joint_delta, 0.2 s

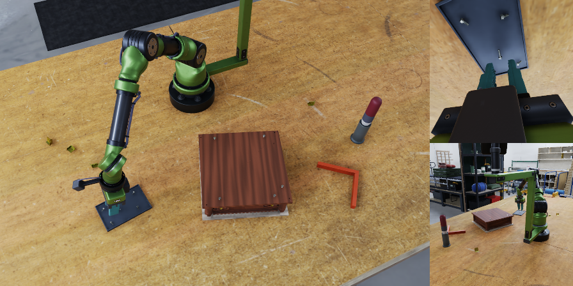R joints 54 44 12 85 -38 53 -135, 347 -398 40, 0 -21 -98, 100 1 0, 25. Camera 943 -341 1097, -53 24 -81, 41 91 1

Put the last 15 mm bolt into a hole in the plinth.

R501503500499500498500487
